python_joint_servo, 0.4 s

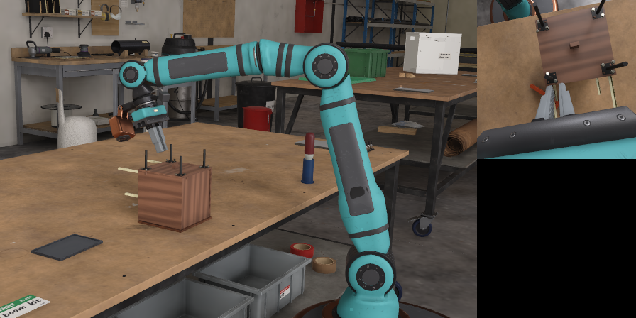R joints -21 11 89 7 103 16, 632 252 193, -40 -3 -91, -9 100 1, 10. Base. Camera -509 1653 555, 52 -83 -21, -84 -54 3
arm.servo_j([-0.372, 0.196, 1.554, 0.124, 1.793, 0.285])
arm.gripper.move(0.010)
base.move(0.000, 0.000, 0.000)

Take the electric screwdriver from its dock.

arm.servo_j([-0.344, 0.156, 1.544, 0.107, 1.821, 0.270])
arm.gripper.move(0.051)
